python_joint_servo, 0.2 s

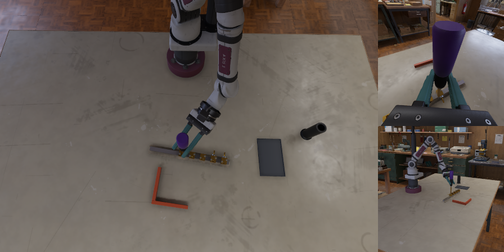R joints -23 32 129 -121 61 -38, 440 -12 149, 66 -55 -51, -64 -77 0, 29. Camera 559 9 781, -30 1 -95, -1 100 1
arm.servo_j([-0.409, 0.560, 2.250, -2.111, 1.070, -0.658])
arm.gripper.move(0.029)

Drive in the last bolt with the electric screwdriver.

arm.servo_j([-0.408, 0.569, 2.248, -2.119, 1.076, -0.653])
arm.gripper.move(0.000)
